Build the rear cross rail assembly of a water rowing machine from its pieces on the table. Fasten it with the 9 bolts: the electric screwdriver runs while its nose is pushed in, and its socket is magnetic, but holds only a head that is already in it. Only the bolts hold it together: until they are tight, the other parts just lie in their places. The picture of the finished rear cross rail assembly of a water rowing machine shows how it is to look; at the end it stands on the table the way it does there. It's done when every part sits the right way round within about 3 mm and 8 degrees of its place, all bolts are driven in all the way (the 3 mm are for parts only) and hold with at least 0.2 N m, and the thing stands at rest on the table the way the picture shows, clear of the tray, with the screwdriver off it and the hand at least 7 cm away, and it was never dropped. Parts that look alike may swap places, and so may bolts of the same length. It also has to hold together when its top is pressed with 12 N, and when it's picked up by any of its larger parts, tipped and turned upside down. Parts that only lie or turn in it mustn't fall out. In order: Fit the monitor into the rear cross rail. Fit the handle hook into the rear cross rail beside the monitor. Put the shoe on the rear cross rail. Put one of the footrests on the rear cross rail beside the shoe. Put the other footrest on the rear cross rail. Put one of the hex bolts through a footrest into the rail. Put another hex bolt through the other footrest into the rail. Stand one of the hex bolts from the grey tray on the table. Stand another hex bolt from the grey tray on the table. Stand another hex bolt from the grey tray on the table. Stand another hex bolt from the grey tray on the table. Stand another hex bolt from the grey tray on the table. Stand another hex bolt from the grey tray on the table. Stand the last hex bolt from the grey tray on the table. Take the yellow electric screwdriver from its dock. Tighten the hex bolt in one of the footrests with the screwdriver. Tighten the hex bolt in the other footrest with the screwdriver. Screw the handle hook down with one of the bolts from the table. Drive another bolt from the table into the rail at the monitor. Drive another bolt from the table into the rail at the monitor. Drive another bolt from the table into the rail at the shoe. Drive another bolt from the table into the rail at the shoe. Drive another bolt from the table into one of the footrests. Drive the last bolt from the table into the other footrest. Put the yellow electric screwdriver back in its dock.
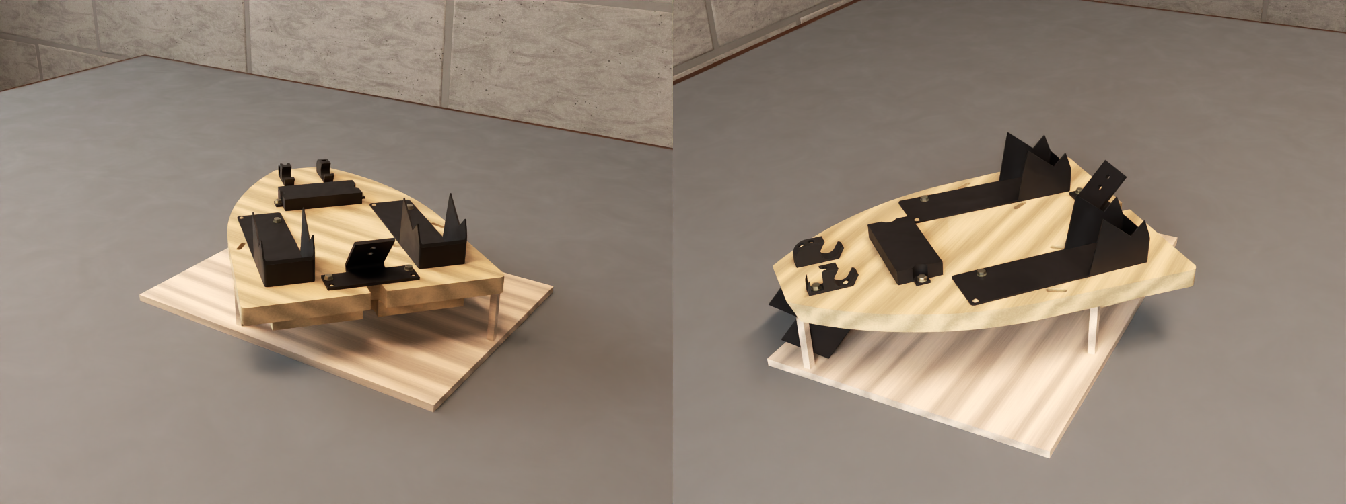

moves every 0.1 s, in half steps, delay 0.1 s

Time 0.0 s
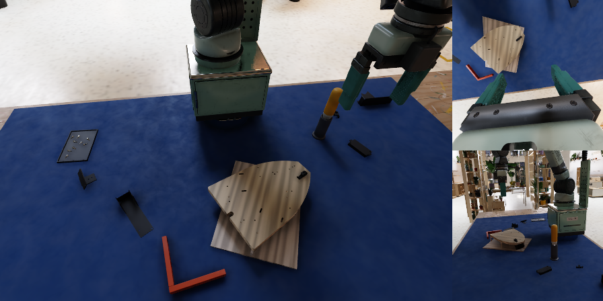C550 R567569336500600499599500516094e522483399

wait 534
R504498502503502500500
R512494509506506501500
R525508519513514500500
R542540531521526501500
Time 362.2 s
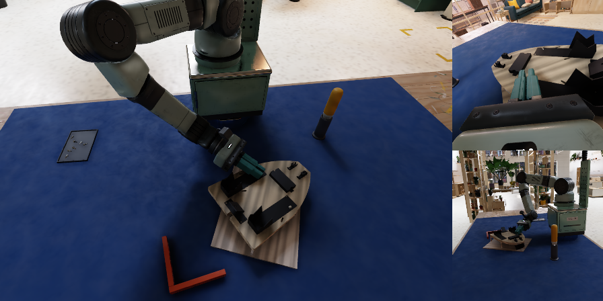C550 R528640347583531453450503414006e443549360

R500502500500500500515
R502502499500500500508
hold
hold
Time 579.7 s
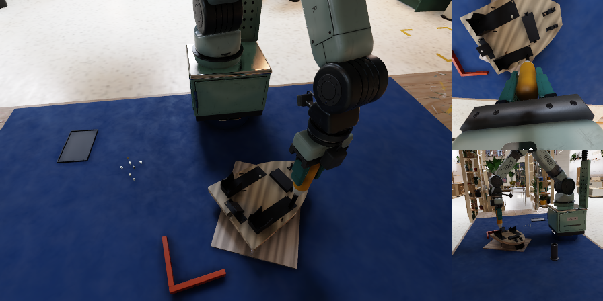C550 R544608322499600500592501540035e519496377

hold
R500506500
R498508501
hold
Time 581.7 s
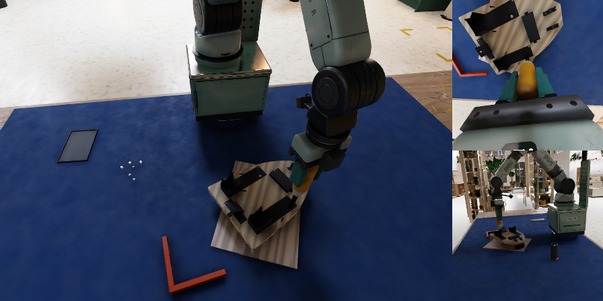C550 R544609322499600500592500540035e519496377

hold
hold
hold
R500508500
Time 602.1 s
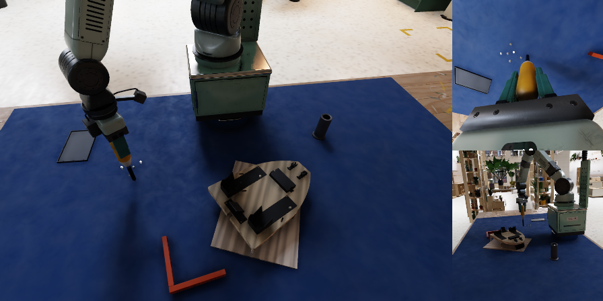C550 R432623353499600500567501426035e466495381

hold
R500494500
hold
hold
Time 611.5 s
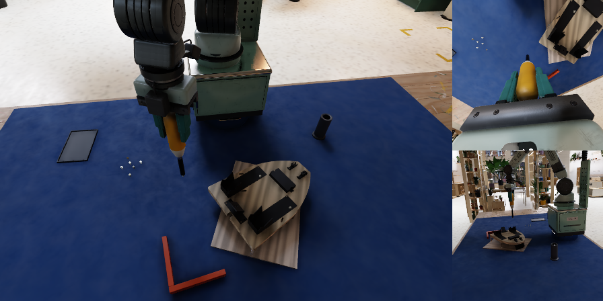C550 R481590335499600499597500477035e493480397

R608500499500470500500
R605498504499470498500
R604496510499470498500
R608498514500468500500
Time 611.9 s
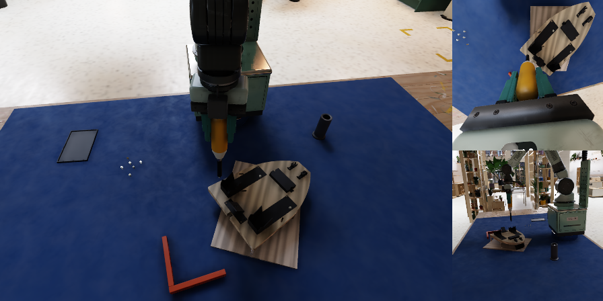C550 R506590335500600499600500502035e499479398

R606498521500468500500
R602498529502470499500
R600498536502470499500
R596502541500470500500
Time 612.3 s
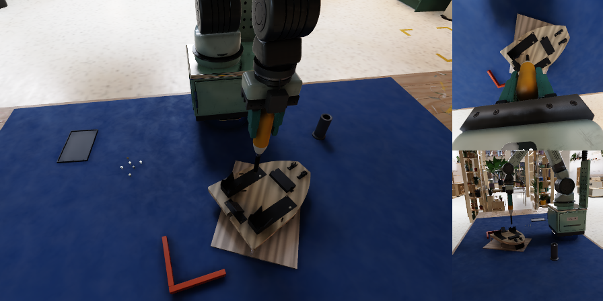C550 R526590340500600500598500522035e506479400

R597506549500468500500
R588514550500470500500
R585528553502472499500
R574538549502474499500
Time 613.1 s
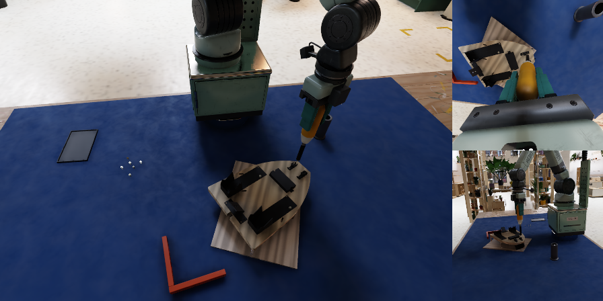C550 R554602356500600500585500553035e517483396

R500508500
hold
R499500498
hold
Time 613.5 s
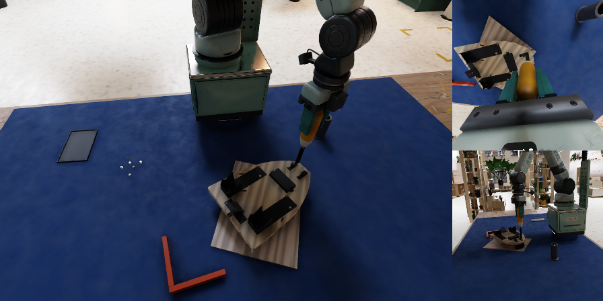C550 R554604356500600500585500553035e518484395

hold
hold
hold
hold
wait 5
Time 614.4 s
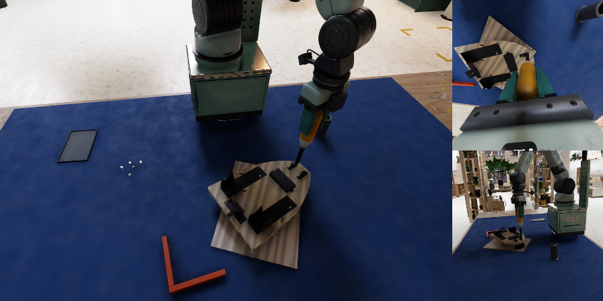C550 R554604356500600500585500553035e518484395

hold
hold
hold
hold
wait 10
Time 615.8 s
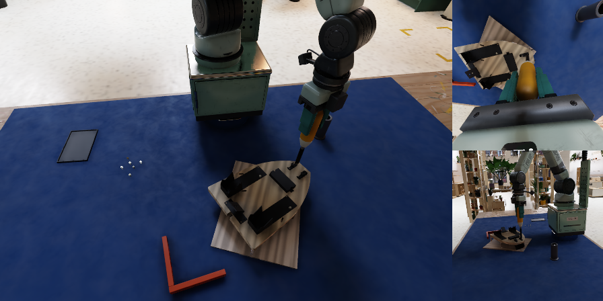C550 R554604356500600500585500553035e518484395

hold
hold
hold
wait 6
R498500501
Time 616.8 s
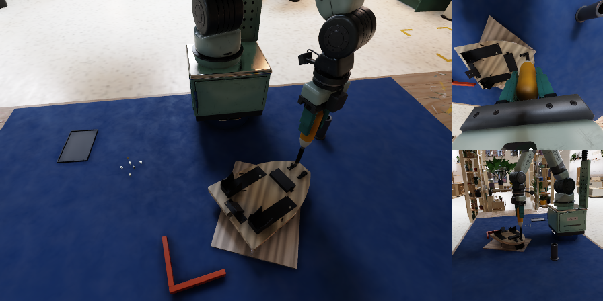C550 R554604356500600500585500553035e518484395

R494502505499500498500
R494502505
R497500502
hold
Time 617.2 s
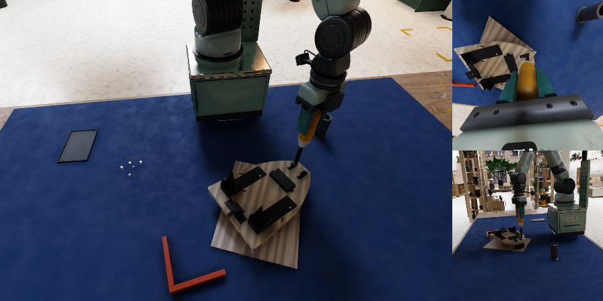C550 R553605357501600499585499553035e517483396

hold
R500498500
hold
hold
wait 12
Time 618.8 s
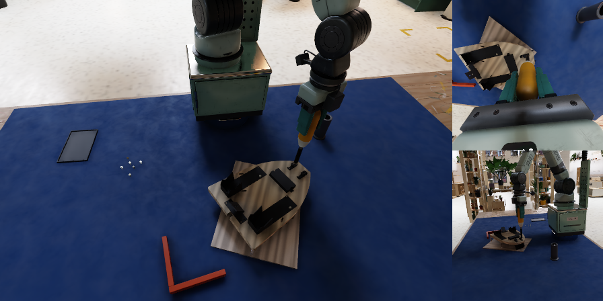C550 R553605357501600499585499553035e517483396

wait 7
R500500500
R500502500
R500504500
R500504500
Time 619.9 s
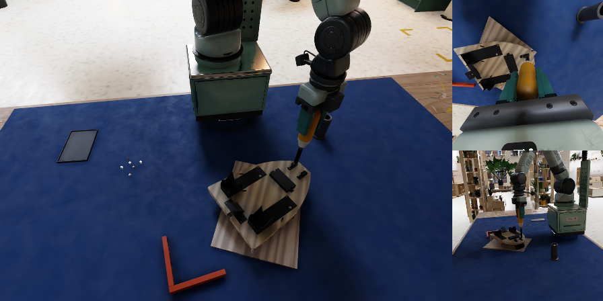C550 R553606357501600499585499553035e518484395

R500504500
hold
R500502500
R500504500
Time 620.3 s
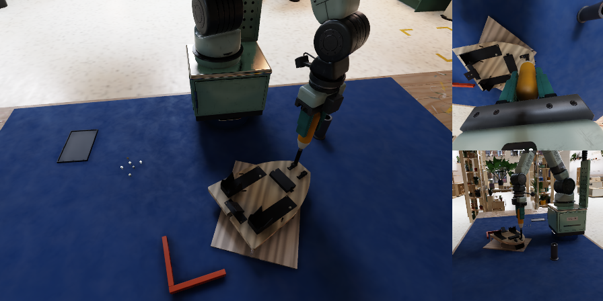C550 R553607357501600499585499553035e518484395

R500504500
hold
hold
hold
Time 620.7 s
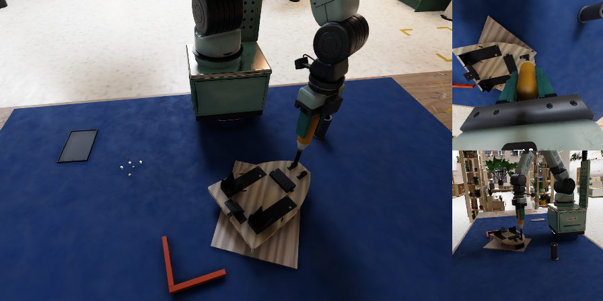C550 R553607357501600499585499553035e518484394

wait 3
R500500500
R500502500
R500506500
R500508500
R500510500
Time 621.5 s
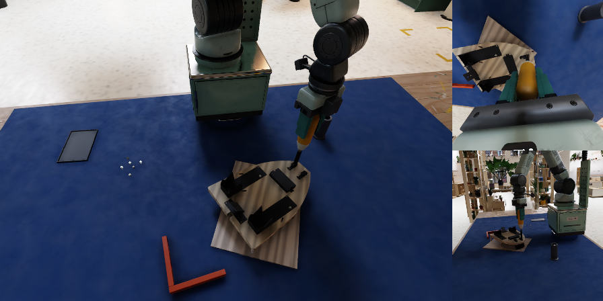C550 R553608357501600500585500553035e519485394

hold
hold
hold
hold
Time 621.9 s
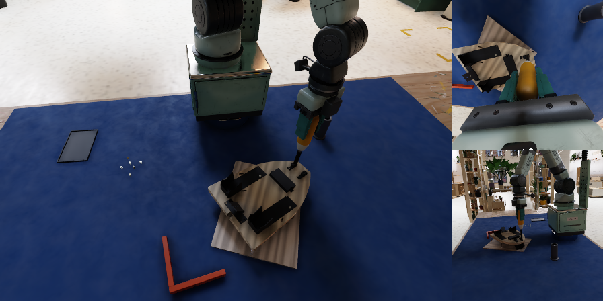C550 R553608357501600500585499553035e519485393

hold
R498506501
R500508503
hold
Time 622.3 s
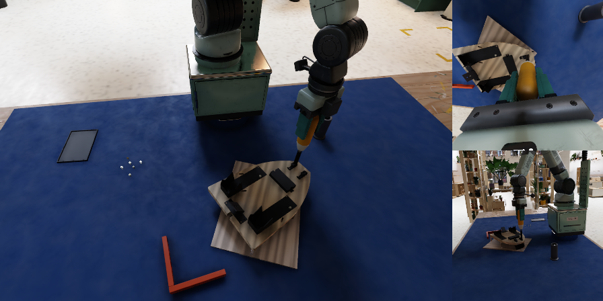C550 R553609357501600499585500553035e519485393

R500506500
hold
hold
hold
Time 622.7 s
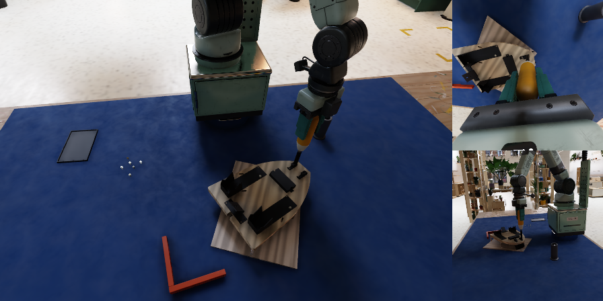C550 R553609357501600500585499553035e519485393

R501508502
hold
hold
hold
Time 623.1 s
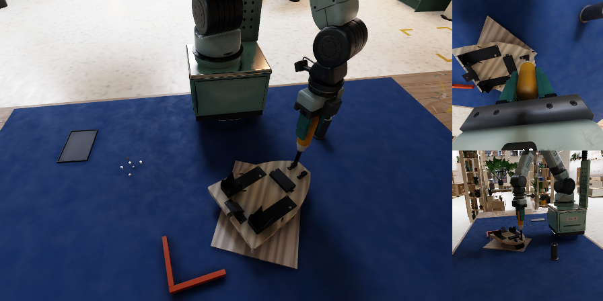C550 R553609357501600499585500553035e519485393

R498506501
hold
R500508500
hold
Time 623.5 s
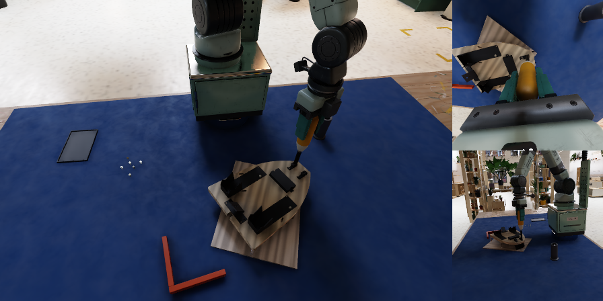C550 R553609357501600500585500553035e519485393

hold
hold
hold
hold
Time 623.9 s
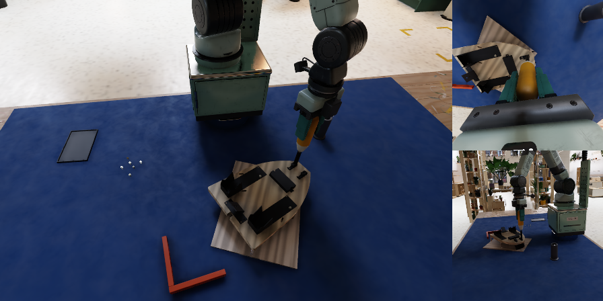C550 R553609357501600500585500553035e519485393

hold
hold
R500508503
hold
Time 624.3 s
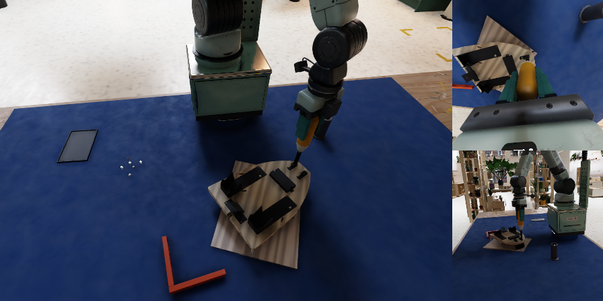C550 R553610357501600499585500553035e519485393

hold
R500506500
hold
hold
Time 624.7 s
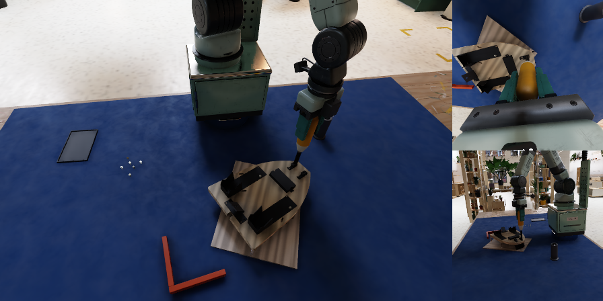C550 R553609357501600500585500553035e519485393

R500508503
R498508501
hold
hold
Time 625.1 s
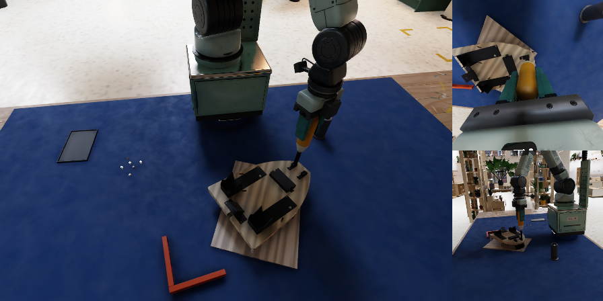C550 R553610357501600500585499553035e519485393

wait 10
R500506500500498500500
R500502500500494500500
R498498501499494498500
R500494503499496498500
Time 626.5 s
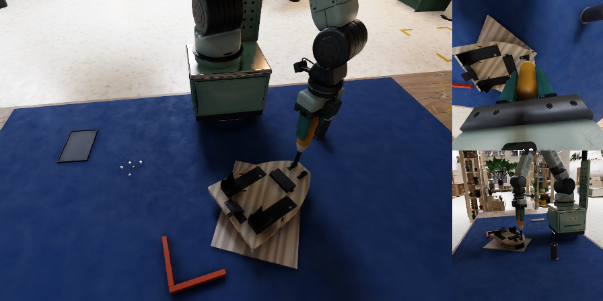C550 R553609357501600499583499556035e519485393

R501492502
R500488500
R500480500
R500478500
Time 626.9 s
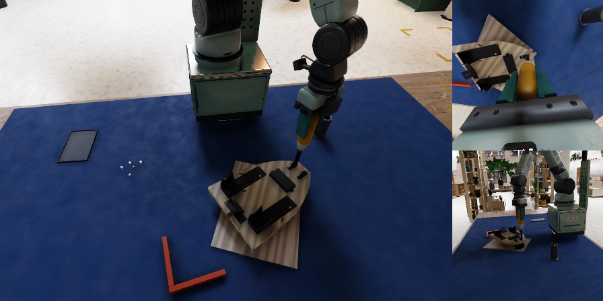C550 R553607357501600499583499556035e518484395

R500476500
R500472500
R502472499
R500478500
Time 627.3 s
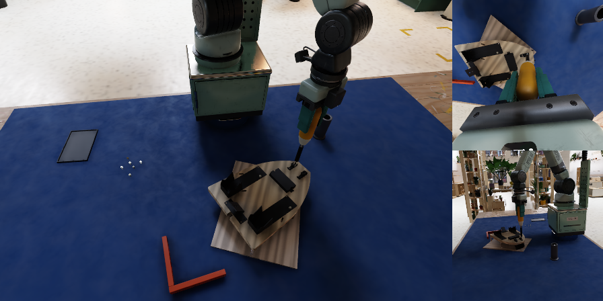C550 R553602357501600499583499556035e516482398

R500484500
R500492500
hold
hold
hold
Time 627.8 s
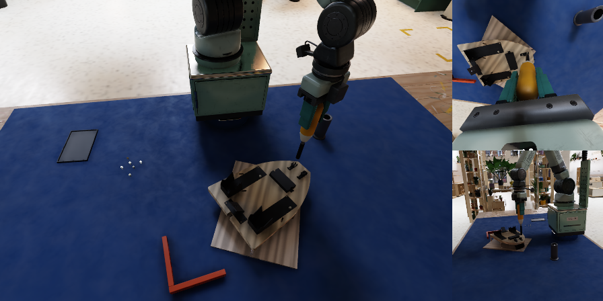C550 R553600357501600499583499556035e515481399

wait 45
R498486497500502500500
R491468492500504500500
R467460478500510500500
R439464464500520500500
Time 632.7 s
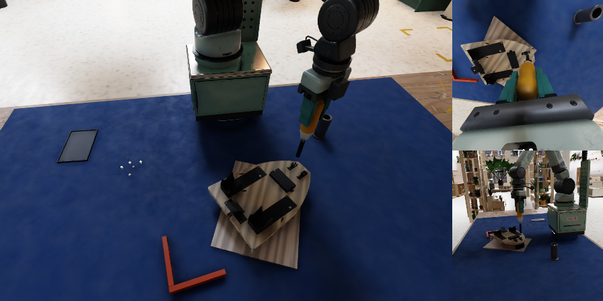C550 R548594353501600499586499551035e512480401

R418474458500526500500
R411482461500530500500
R406490465501530502500
R403494467500530503500
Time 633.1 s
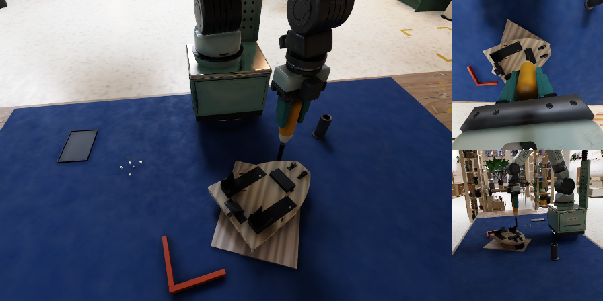C550 R531591346501600499594499534035e506478402

R402496473498530501500
R399496478500530500500
R399498485500530500500
R393498490500532500500
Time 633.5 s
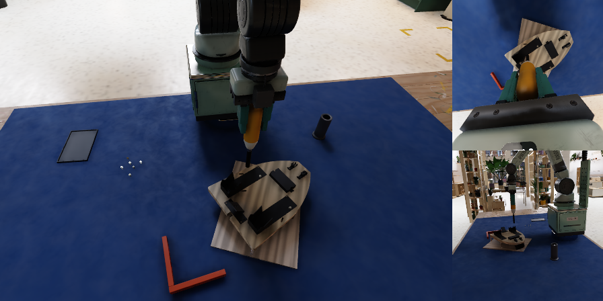C550 R510591341501600499599499512035e500478402

R394500497500530500500
R394500502501530502500
R399498508501530502500
R397498515500532500500
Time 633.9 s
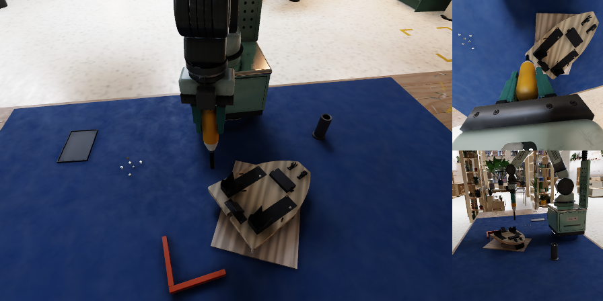C550 R487591342500600500599500489035e494478402

R399498521498532501500
R399498526498532501500
R401498532501530502500
R402498537501530502500
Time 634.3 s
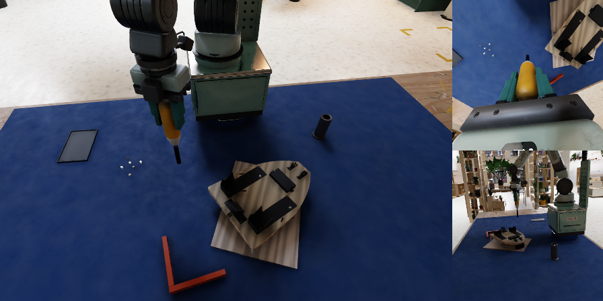C550 R463591348500600499593500464035e488477404

R407500543500530500500
R409502549500532500500
R414508552500532500500
R418516557501530502500
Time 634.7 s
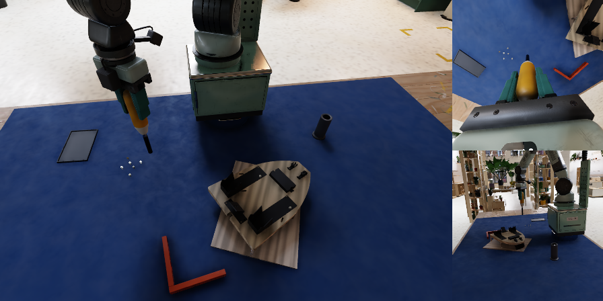C550 R446592357500600499584499445035e483478405

R429532559501528502500
R439550555500526500500
R457570542500520500500
R473584527500512500500
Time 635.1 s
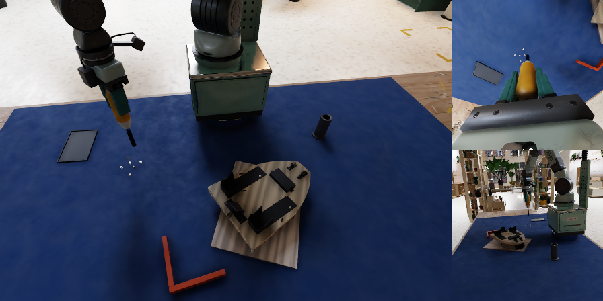C550 R432605369500600499572500430035e474481400

R489580511
R497566505
R500536500
R500514500
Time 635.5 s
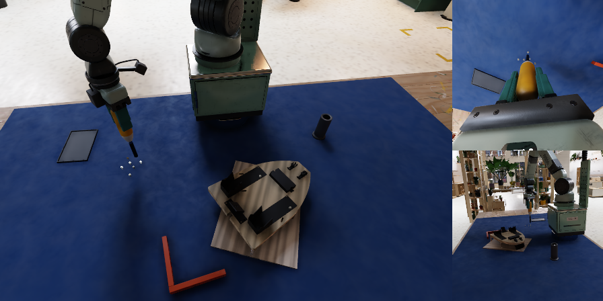C550 R431617370500600499571500430035e466487393

hold
hold
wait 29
R507506499501500502500
R513514500502500503500
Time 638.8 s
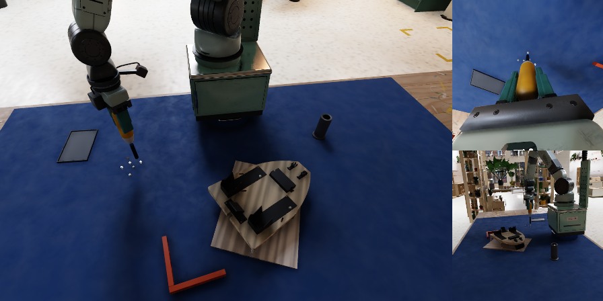C550 R431617370499600499571500430035e466488392

R513518500
R506516501
R501512502
R500506500
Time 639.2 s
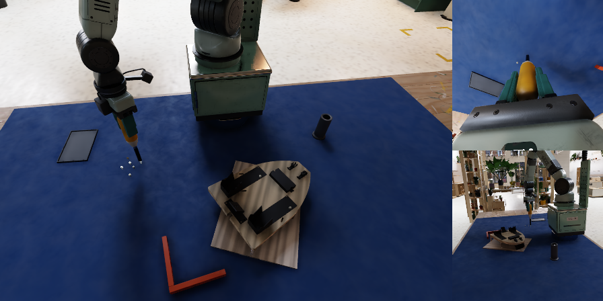C550 R433621370498600500571501430035e465489390

R500502500
hold
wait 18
R497498500
R496498501498500497500
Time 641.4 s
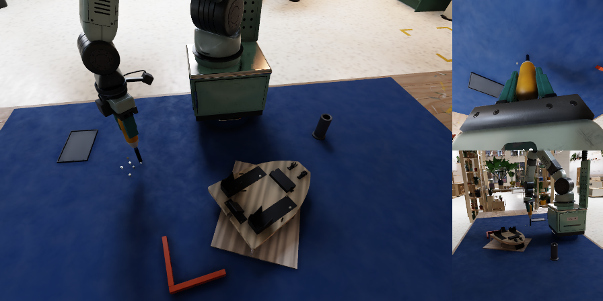C550 R433622370498600500571501430035e465490389

R494498502498500494500
hold
R497498500
hold
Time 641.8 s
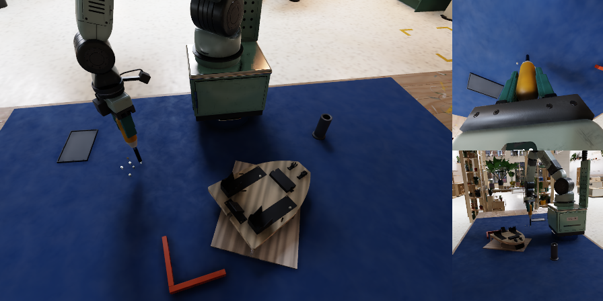C550 R432622371501600499571499430035e462490391

hold
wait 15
R500500500
hold
R500500500
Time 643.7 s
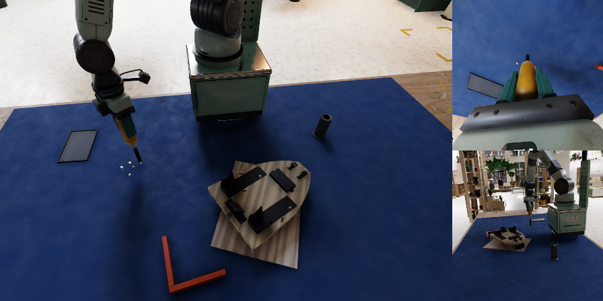C550 R432622371501600499571499430035e462490390

R500500500
hold
R500500500
R500500500
R500500500
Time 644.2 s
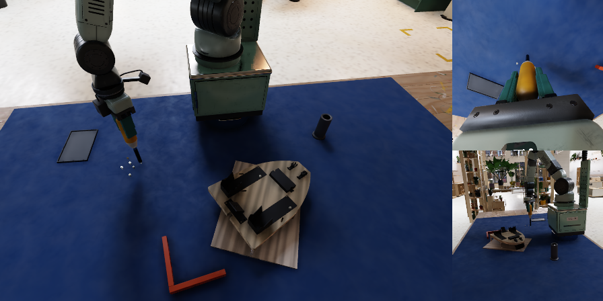C550 R432622371501600499571499430035e462490390

R500500500
R500500500
R500500500
R500500500
